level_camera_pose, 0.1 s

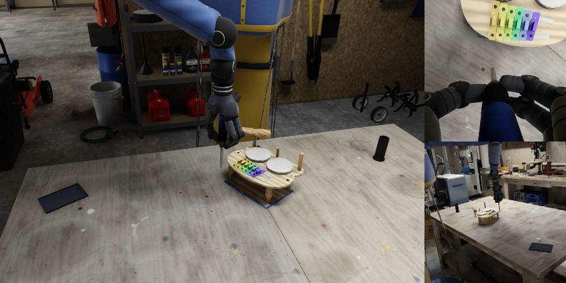R 32 578 991, 0 100 -6, 70 -4 -71, 11, tips 0 -20 157, 15 14 159, -15 14 159. Base. Camera 793, 0 50 87, 100 0 0
R508644498500600494570496429011t500500500i500500500m500500500 B500500500

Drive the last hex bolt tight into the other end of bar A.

R496646498501600496582497443001t500515491i500486492m500489495
